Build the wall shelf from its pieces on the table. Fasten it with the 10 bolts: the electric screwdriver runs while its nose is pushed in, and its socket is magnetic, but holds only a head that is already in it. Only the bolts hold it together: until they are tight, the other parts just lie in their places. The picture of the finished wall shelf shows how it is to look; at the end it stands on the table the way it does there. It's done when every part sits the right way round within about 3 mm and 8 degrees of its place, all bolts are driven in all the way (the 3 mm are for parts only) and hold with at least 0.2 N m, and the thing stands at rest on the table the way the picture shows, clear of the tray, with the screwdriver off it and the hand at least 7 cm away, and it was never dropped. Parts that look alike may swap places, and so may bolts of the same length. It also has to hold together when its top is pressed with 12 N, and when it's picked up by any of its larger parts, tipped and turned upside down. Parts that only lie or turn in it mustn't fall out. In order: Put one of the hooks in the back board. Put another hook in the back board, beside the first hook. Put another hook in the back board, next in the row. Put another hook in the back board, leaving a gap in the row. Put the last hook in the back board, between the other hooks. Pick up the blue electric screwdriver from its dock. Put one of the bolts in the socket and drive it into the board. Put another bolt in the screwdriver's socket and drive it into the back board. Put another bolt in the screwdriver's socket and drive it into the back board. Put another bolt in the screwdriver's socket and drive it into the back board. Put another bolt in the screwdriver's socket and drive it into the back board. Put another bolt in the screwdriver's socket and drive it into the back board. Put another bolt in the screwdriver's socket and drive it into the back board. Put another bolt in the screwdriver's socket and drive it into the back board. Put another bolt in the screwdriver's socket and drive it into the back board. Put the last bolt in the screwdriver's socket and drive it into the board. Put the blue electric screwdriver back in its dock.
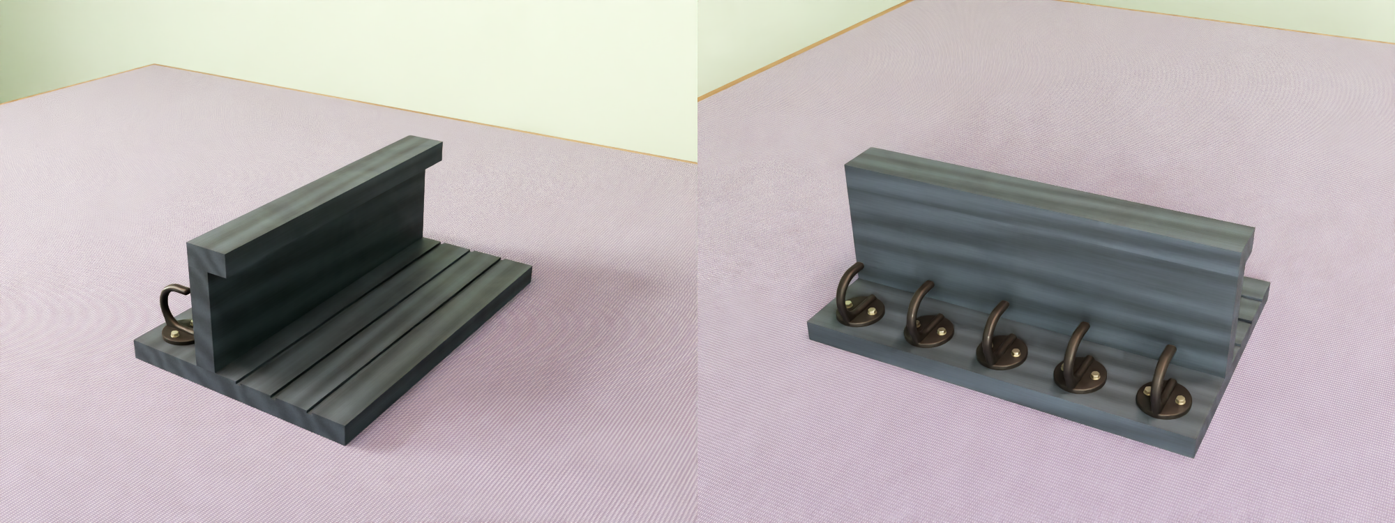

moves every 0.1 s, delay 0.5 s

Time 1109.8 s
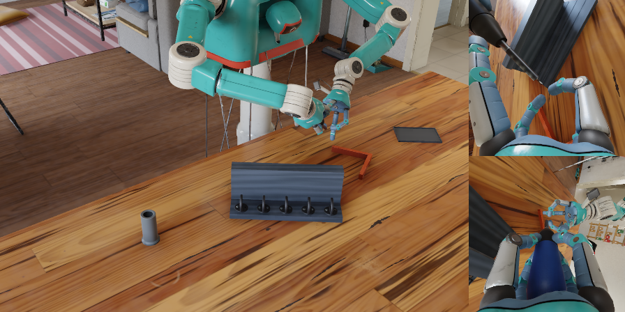C533 R554681570536561571587451499028t500480623i520500622m500521623r478500622e468635558 L570705599464562431411500546010t500512611i596500609m500488611r407500611e634653690

R462481481472473492500i459497465m502458465r540497468 L528496538512499495500e522467517
R463479480473472494500i459497465m502458465r540497468 L529495539512499495500
R463478479474470497500i459497465m502458465r540497468 L529495539512499495500
R464479479475468499500i459497465m502458465r540497468 L530495539512499495500e515464519
R464481480476467501500i459497465m502458465r540497468e480476508 L532495539512499495500
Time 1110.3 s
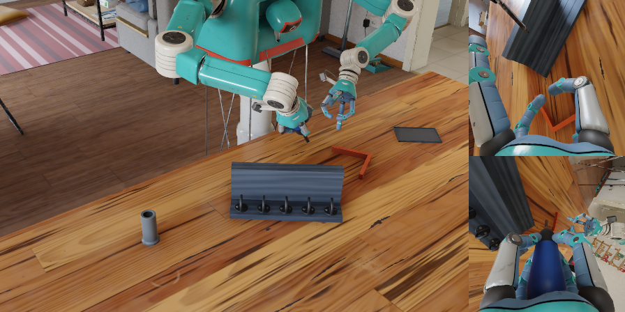C533 R539676556528577557577446534028t500480623i520500623m500521623r478500622e461627558 L577701609466568435411499546010t500512611i596500608m500488611r407500611e640646695

R466486482479469503500i459497465m502458465r540497468 L532495539512499495500
R471491483482472504500i458497465m502458465r540497468 L532494539512499494500
R479506488487479505500i458497464m502458465r540497468 L532495539513499494500
R489524493493488503500i458497464m502458465r540497468 L532494537512499495500
R496537498497495501500i459497464m502458465r540497468 L532495537512499495500
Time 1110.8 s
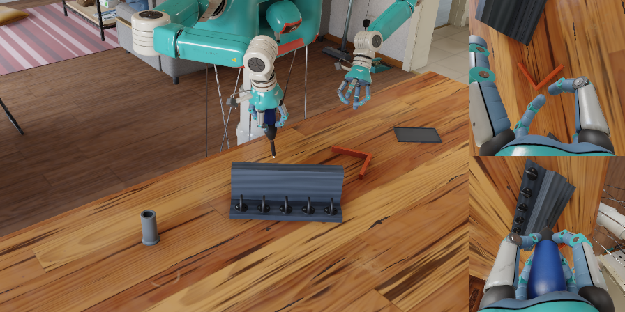C533 R518667543511597523536474590028t500480623i520500623m500521623r479500622e447615561 L594700631474584452410497543010t500512611i596500608m500488611r407500611e650628706

R499538501i459497464m502458465r540497468 L531495538512499494500
R499534504i459497465m502458465r540497468 L531495538512499494500
R497531507i459497464m502458465r540497468 L531496539512498494500
R496526508i459497464m502458465r540497468 L531496538512498494500e497485521
R496519506500500500500i459497464m502458465r540497468e500506500 L530496537511499495500
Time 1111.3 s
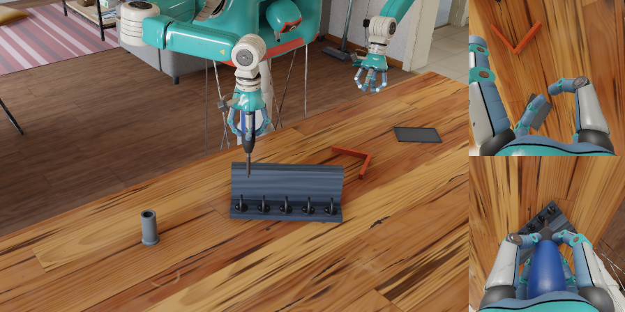C533 R506673536500600501499499600028t500480623i520500623m500521623r479500622e440610564 L612698653484594471409497541010t500512611i596500608m500488611r407500611e654612720

R497510504i459497464m502458465r540497468 L525496531509499496500
R499501502i459497464m502458465r540497468 L517497522507499497500
Ri459497464m502458465r540497468 L509499513504500498500
Ri459497464m502458465r540497468
Ri459497464m502458465r540497468 L500498501
